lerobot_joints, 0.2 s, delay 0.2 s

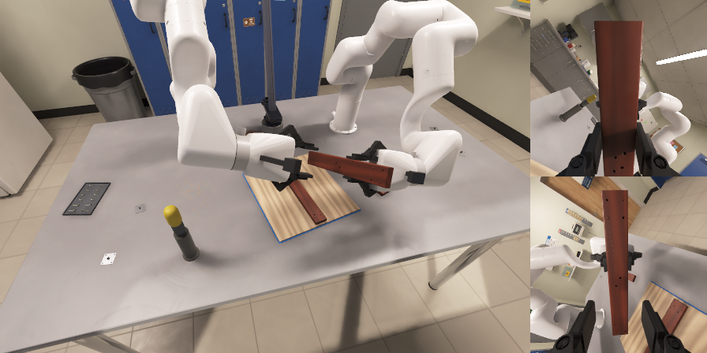R joints 44 13 -39 117 83 79 -65, 541 -53 278, 0 94 -34, 50 -30 -81, 58. L joints 4 34 -3 110 102 104 -85, 574 65 260, -1 -96 28, -53 24 81, 40. Camera 940 -231 658, -69 14 -71, 22 98 -2
{"right_j1.pos": 44.0, "right_j2.pos": 12.5, "right_j3.pos": -39.1, "right_j4.pos": 116.9, "right_j5.pos": 83.0, "right_j6.pos": 78.6, "right_j7.pos": -64.7, "right_grip.pos": 65, "left_j1.pos": 3.6, "left_j2.pos": 34.1, "left_j3.pos": -2.8, "left_j4.pos": 110.1, "left_j5.pos": 101.7, "left_j6.pos": 104.0, "left_j7.pos": -85.0, "left_grip.pos": 45}

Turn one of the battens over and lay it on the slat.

{"right_j1.pos": 44.9, "right_j2.pos": 13.0, "right_j3.pos": -38.2, "right_j4.pos": 117.1, "right_j5.pos": 84.5, "right_j6.pos": 76.8, "right_j7.pos": -64.8, "right_grip.pos": 66, "left_j1.pos": 6.5, "left_j2.pos": 35.2, "left_j3.pos": -0.9, "left_j4.pos": 109.8, "left_j5.pos": 106.8, "left_j6.pos": 104.0, "left_j7.pos": -83.6, "left_grip.pos": 34}
